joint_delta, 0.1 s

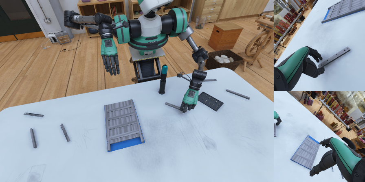R joints 38 109 -3 135 -84 69 -136, 407 -288 312, 0 0 -100, 100 0 0, 96, tips 15 -12 123, 21 106 124, 4 106 125, -13 107 122, -28 104 102. L joints 47 30 -42 95 49 -67 -4, 566 81 28, 0 0 -100, -73 68 0, 25, tips 15 -27 124, 24 -67 125, 6 -67 125, -10 -40 66, -21 -39 60. Torso joints 204. Base. Camera 994 -287 694, -69 12 -71, 22 97 -5

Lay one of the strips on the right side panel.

L496499498495498508497499t500500500i500500500m500500499r500500500l500500500 B500500500
